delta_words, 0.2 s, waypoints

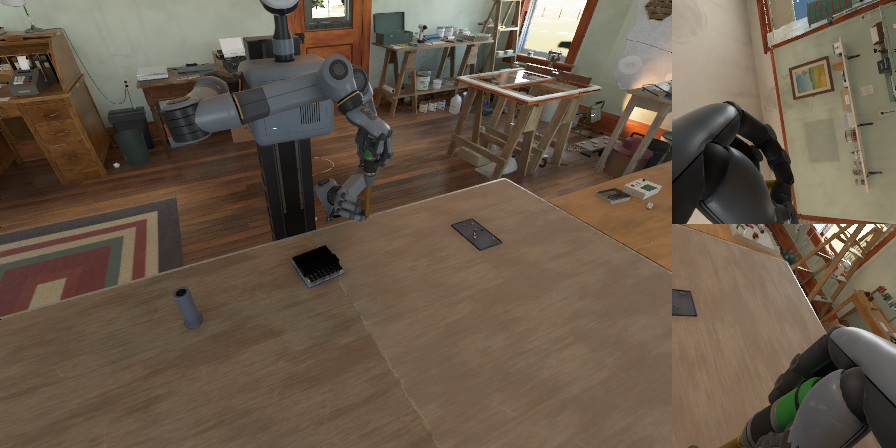R 90 375 764, -2 100 -4, 89 0 -46, 26, tips 17 18 124, 25 60 125, 6 61 124, -14 42 56. L 80 545 755, 85 7 -52, 41 53 74, 0, tips 17 -38 107, 24 -50 109, 6 -44 69, -13 -42 61. Base. Camera 722, -1 60 80, 100 2 0

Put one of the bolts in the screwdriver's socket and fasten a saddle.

R left 8 up 1 away 1 tipright 3 close 15t503530492i500487495m500484492r500500500 L left 1 up 1 tipaway 0t500498500i500504497m500500501r500500500 B500500500
